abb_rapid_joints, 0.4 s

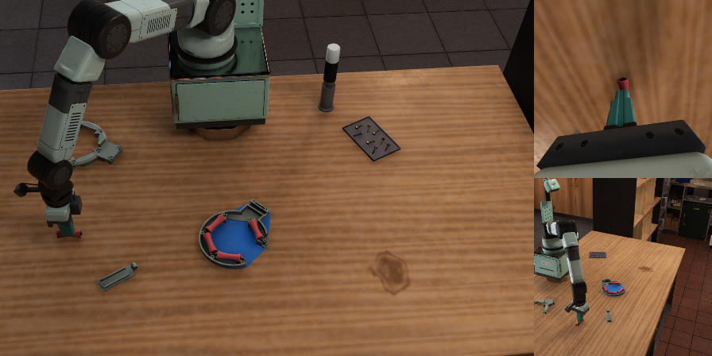R joints 42 63 -2 87 3 30 -130, 394 -396 31, 0 0 -100, -100 10 0, 0. Camera 1486 -98 1429, -65 11 -75, 12 99 4
MoveAbsJ [42.0,62.7,-1.5,86.9,3.1,30.3,-129.7], vmax, fine, tool0;
g_MoveTo 0.0;

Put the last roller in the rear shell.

MoveAbsJ [42.6,62.5,-1.4,88.0,2.9,29.4,-130.1], vmax, fine, tool0;
